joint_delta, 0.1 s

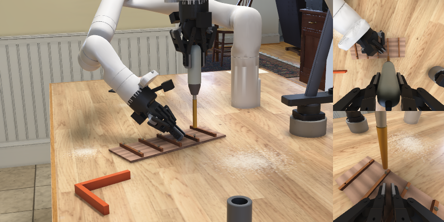R joints -6 74 -52 83 11 66 114, 376 -28 32, -64 37 -67, 50 87 0, 10. L joints 35 22 -23 95 9 64 9, 327 -7 232, 0 0 -100, -94 -34 0, 36. Camera 678 1230 450, -21 -94 -27, -97 22 -3

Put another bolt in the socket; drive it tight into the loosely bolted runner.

R496485495501496510495500 L499496499488498515502490
